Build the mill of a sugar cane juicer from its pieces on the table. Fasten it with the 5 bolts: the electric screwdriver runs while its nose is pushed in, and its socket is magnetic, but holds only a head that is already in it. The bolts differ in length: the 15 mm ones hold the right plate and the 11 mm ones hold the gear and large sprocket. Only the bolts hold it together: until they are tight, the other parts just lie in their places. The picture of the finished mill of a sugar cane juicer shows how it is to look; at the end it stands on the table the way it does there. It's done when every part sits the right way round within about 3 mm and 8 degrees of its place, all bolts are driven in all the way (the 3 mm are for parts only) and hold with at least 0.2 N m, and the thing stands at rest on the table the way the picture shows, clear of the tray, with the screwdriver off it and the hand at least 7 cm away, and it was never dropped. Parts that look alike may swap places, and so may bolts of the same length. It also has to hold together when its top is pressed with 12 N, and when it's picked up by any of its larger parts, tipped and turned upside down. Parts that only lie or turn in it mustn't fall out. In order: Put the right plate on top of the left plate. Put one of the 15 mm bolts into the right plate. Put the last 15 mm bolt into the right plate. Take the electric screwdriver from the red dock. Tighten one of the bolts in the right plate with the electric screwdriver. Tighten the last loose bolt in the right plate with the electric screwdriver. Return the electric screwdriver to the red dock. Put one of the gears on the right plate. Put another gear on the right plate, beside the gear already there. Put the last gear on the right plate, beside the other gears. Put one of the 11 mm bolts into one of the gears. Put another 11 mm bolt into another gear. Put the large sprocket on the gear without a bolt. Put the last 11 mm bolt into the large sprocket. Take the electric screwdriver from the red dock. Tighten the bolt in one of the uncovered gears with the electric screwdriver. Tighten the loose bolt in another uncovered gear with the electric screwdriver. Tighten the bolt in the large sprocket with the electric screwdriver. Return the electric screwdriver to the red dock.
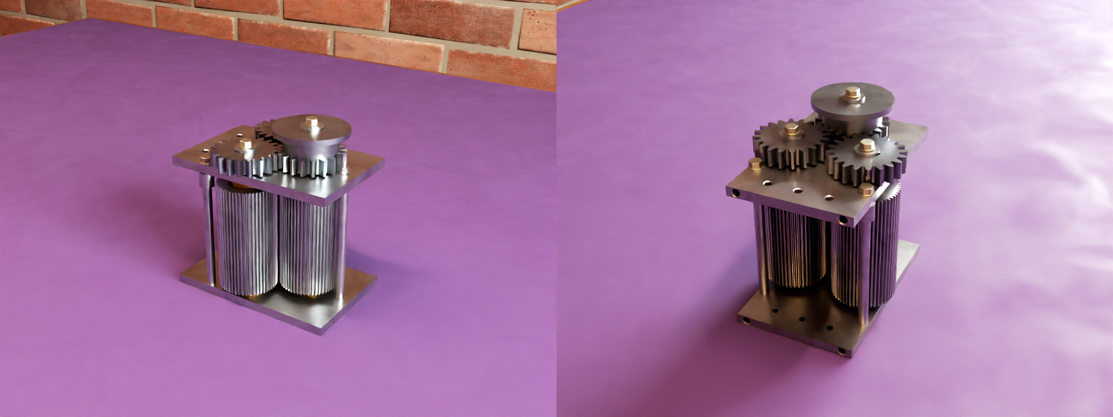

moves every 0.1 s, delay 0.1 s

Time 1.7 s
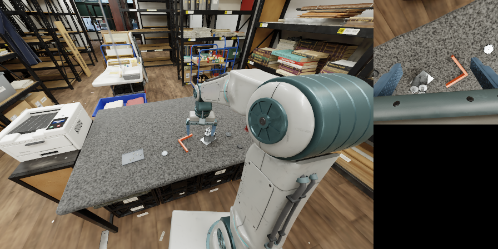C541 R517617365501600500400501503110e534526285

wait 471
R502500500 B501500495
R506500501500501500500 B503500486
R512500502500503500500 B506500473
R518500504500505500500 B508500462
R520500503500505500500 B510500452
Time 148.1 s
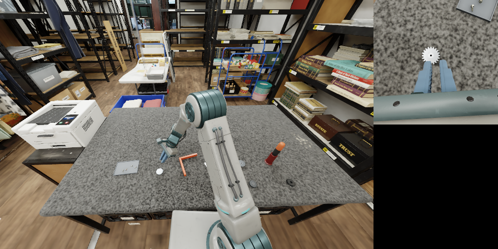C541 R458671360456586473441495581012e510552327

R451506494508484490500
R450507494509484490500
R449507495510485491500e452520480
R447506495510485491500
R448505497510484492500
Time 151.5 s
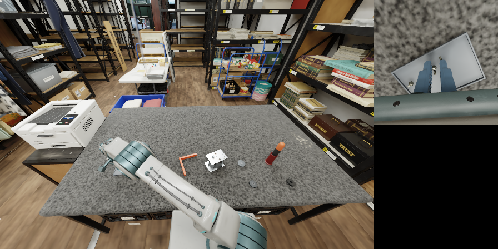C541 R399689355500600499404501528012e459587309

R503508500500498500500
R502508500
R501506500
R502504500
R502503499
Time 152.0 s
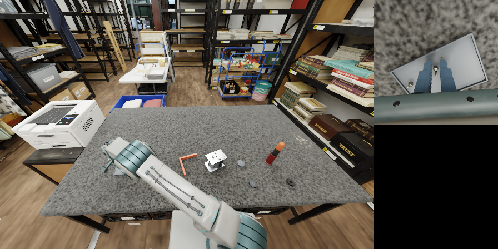C541 R400690356499600500403499524012e459587309

hold
R501503499
hold
R501502500500500499497
R501502500500500499507
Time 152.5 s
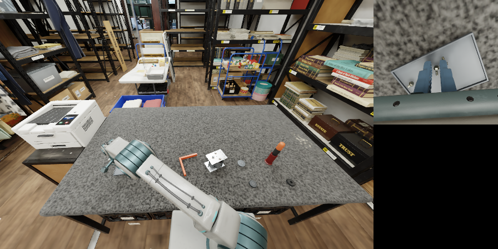C541 R400690356500600500403500524012e459586309

hold
R500503499
hold
hold
R501502500
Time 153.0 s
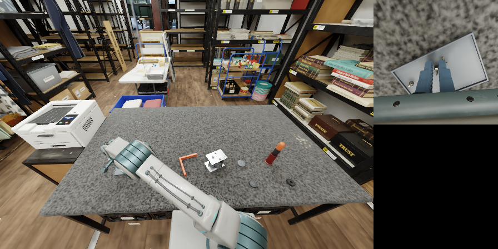C541 R400690356500600500403500524009e459587309

hold
R501502500500500500491
hold
hold
R500503499
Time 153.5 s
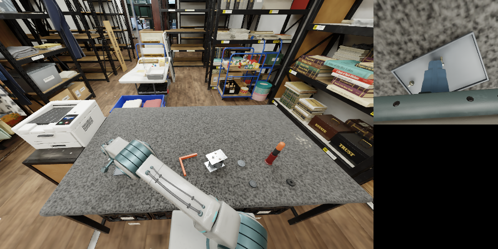C541 R400690356500600500403500524000e459586309

hold
hold
hold
hold
Re502502505
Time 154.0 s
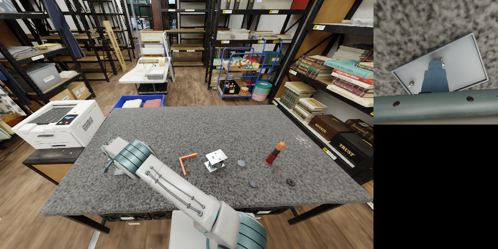C541 R400690356500600501403500524000e459586309

hold
hold
hold
hold
hold
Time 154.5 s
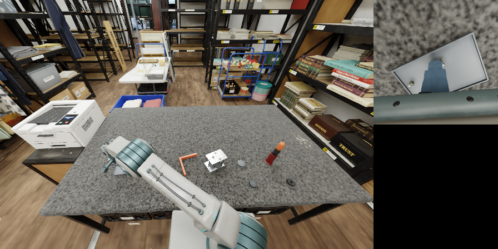C541 R400690356500600501403500524000e460586310

hold
hold
hold
hold
hold
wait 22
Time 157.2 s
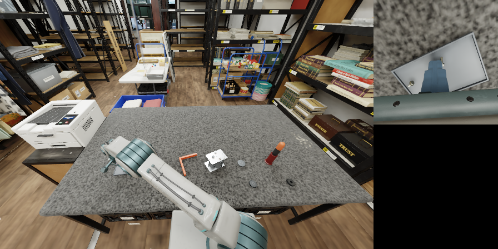C541 R400690356500600501403500524000e460586310

hold
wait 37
R500503499499500500519
R500500499
R500497499
R500494500
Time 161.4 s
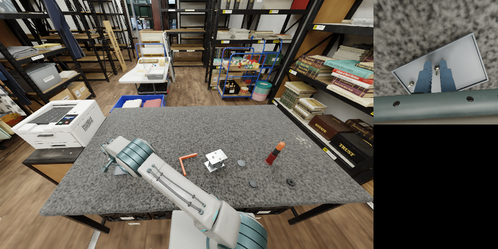C541 R400690356500600500403500524019e460586310

R500492500
R500494500
hold
hold
hold
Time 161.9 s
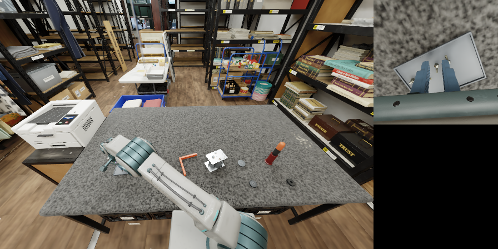C541 R400687356500600500403500524019e461585310

hold
hold
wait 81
R500500500497501501493
R500501500490502502500
R500501501485503504500
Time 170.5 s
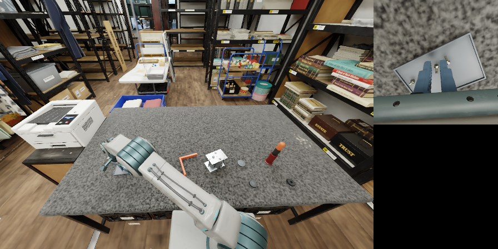C541 R400687355499600497403500525012e461585310

R500501501485503505500
R500499500489502504500
R500499499
R500500499498500500500
hold
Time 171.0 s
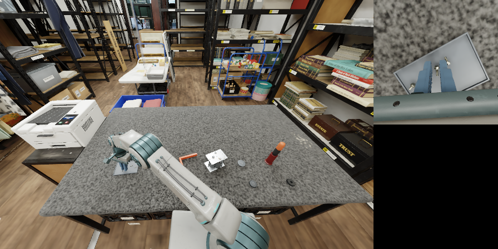C541 R400687355494597479404500528012e465590320

hold
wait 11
R501502500
R501508501
R502511501
R501508501
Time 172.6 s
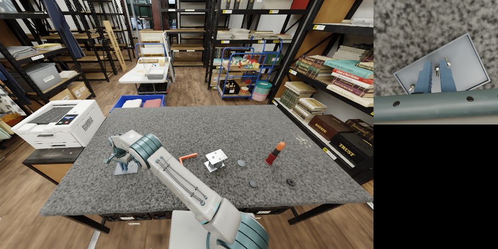C541 R400689356494597478404500528012e465591320

R501504500
R500502500
R500503500
R500502500
R500502500
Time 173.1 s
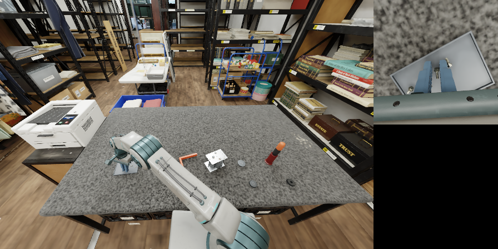C541 R400691356494597478404500528012e464593321

hold
hold
hold
R500502500500500500488
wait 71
R501501500
R501495500
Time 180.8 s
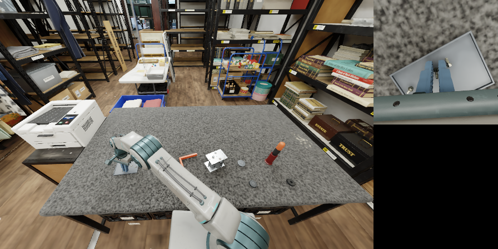C541 R400691356494597478404500528008e464593321

R503486500499501500500
R507476500498502500500
R513472501497503501500
R523475502494505502500
R534481503491508503500e529471516
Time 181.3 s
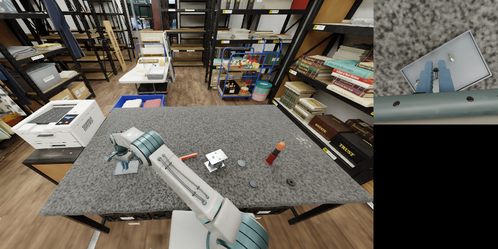C541 R403684356493597476405500530008e468586321

R543488507489510504500
R547491509488511505500
R548492509488512505500
R548492508488512506500
R547491507489512506500
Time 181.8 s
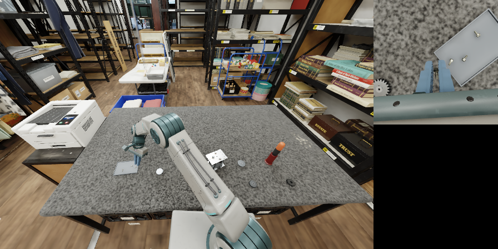C541 R426677359479589461413500549008e489571332

R548491506489512507500
R547490505489512507500
R548490505489512508500
R548490507489512508500
R550490509490512509500
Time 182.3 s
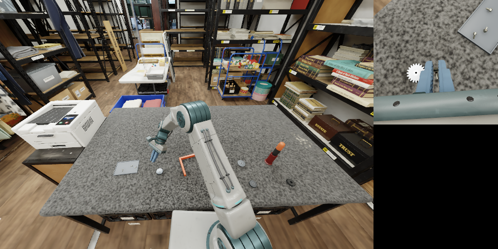C541 R450672362458577451425501566008e512565339

R550491509491512509500
R549492508491512510500
R547491507491512510500
R547490507492512510500
R548489506493512510500
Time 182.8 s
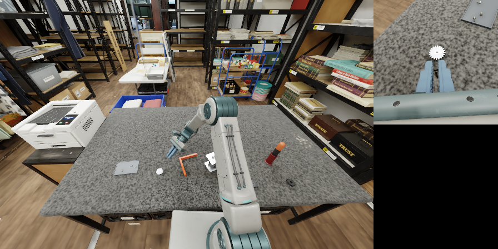C541 R473668366438561452439501580008e530564342

R550490505493512511500
R550491506493512512500
R550492507493512512500
R550491508494513512500
R550490508495513512500
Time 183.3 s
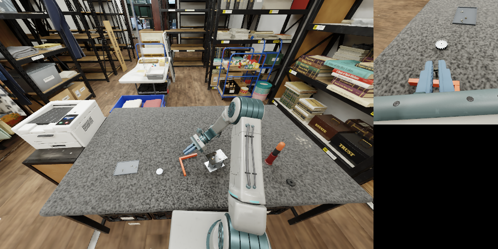C541 R498663369418542461458501591008e552566343

R550490509496513513500
R550491509496512513500
R551490509496512513500
R550489508497513513500
R547491508498513513500
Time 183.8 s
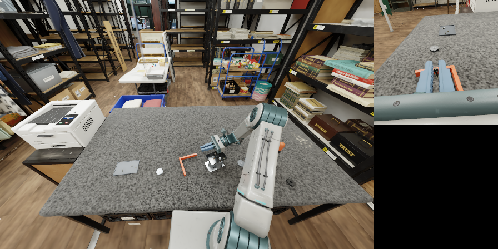C541 R524658374404519479479502598008e573572340

R543494507498512513500
R537496507499510511500
R531499505499508509500
R522508504500506506500
R514516502500504504500
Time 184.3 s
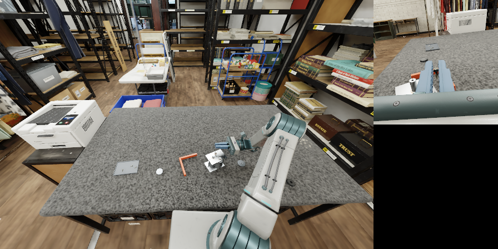C541 R545655377400499498498502600008e588580335

R507519502
R502517501
R500510500500500500500
hold
hold
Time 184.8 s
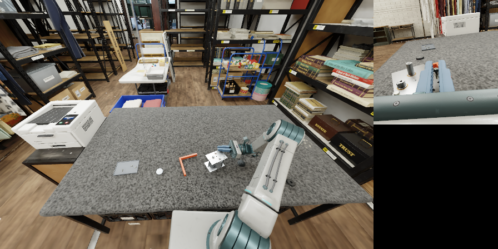C541 R549662378400495502501502600008e592588336

R500500500
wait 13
R500501500
R500502501
R500502501
R500502501
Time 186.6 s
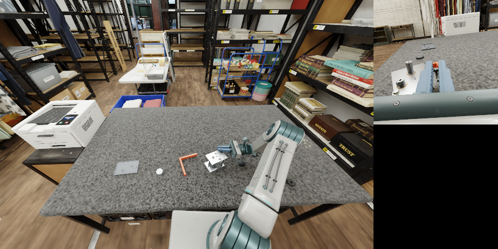C541 R549663378400495502502502600008e592589337

hold
R500502500
R500502500
R500502500
R500502500
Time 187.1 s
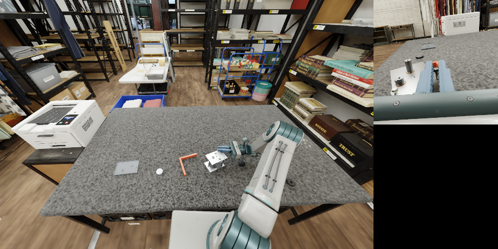C541 R549664379400495502502502600008e593590337

hold
R500502500
hold
R500502500
hold
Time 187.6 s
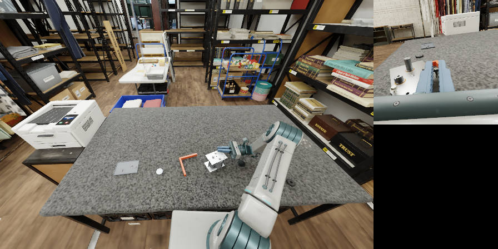C541 R549665379400495502502502600008e593591337

R500502500
R500502500
R500502500
R500502500
hold
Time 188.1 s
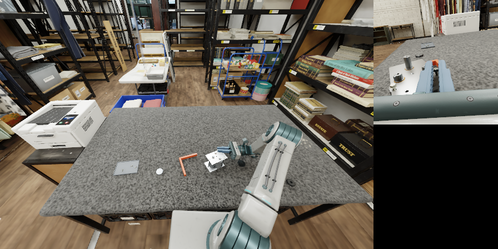C541 R549665379400495502502502600008e593591337

R500502500
R500502500
R500502500
R500502500
hold
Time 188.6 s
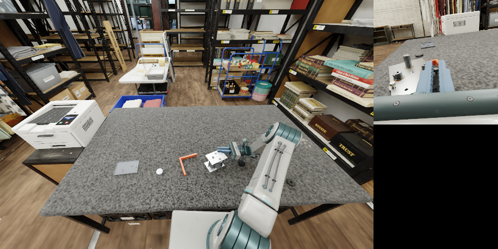C541 R549666379400495502501502600008e593592338

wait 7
R500501500
hold
hold
hold
hold
Re513503491
hold
hold
hold
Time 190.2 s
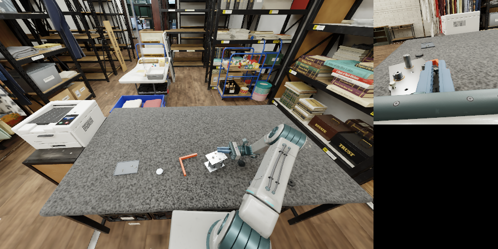C541 R549666379400495502501502600008e596593336

hold
hold
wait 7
R500501500500500500514
R500501500500500500511
hold
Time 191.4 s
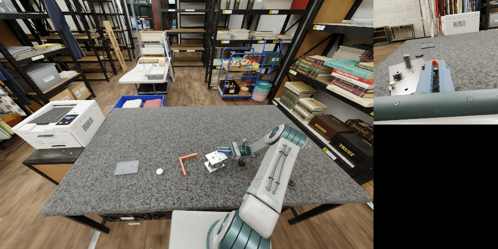C541 R549666379400495502501502600019e596593335

hold
hold
R500500500
hold
R500499500
